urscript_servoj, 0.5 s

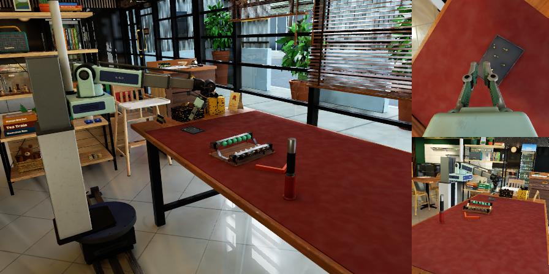R joints 20 80 128 127 5 -112 29, 607 -181 101, -46 25 -85, 70 69 -18, 12. Torso joints 685. Base. Camera -262 -1909 593, 46 83 -31, 87 -50 -4
servoj([0.3491, 1.4020, 0.128, 0.127, 0.0950, -1.9578, 0.5067])
rq_move(222)
set_torso([0.685])
set_base([0.000, 0.000, 0.0000])

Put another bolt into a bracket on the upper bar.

servoj([0.2823, 1.3062, 0.121, 0.119, 0.1718, -1.9064, 0.4625])
